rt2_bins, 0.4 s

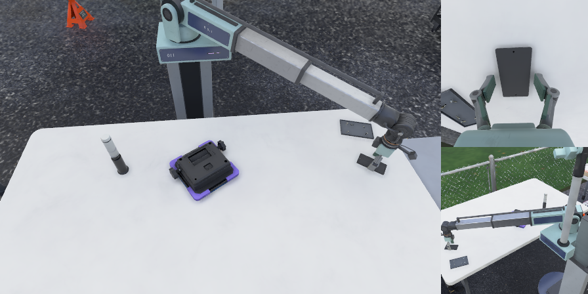R 685 783 22, 0 0 -100, 78 -63 0, 74. Base. Camera 1258 71 949, -61 5 -79, 9 100 0

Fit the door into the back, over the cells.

0 128 128 124 128 128 128 57 128 128 128
